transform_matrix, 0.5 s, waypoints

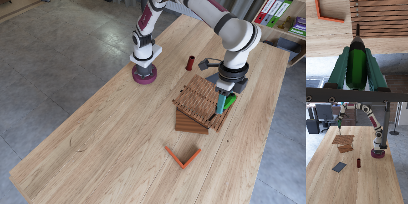R 486 -164 307, 30 -5 -95, 18 98 1, 31. Camera 410 -489 725, -28 41 -87, 82 57 0
matrix: -0.938 0.178 0.299 0.486 0.172 0.984 -0.046 -0.164 -0.302 0.008 -0.953 0.307; gripper: 0.031

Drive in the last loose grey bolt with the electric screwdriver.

matrix: -0.941 0.178 0.287 0.485 0.171 0.984 -0.048 -0.165 -0.291 0.004 -0.957 0.301; gripper: 0.000
